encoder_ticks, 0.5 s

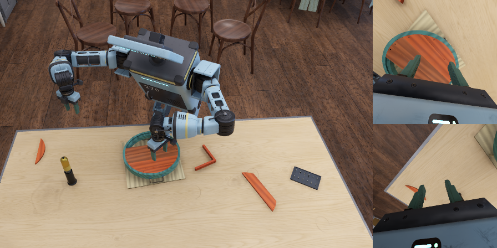R joints 120 64 -74 110 -83 106 48, 460 -340 257, 0 0 -100, 0 100 0, 49. L joints 124 42 -95 112 93 -88 -37, 469 176 167, 1 2 -100, 96 -29 0, 69. Torso joints 390. Base. Camera 1421 709 1495, -65 -27 -71, -41 91 3
3417,2771,1202,3301,1104,3257,2589,49,3461,2521,966,3322,3103,1044,1632,69,390,0,0,2048

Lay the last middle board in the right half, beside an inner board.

3423,2770,1205,3300,1106,3263,2590,49,3456,2743,938,3395,3069,1056,1435,69,387,0,0,2048
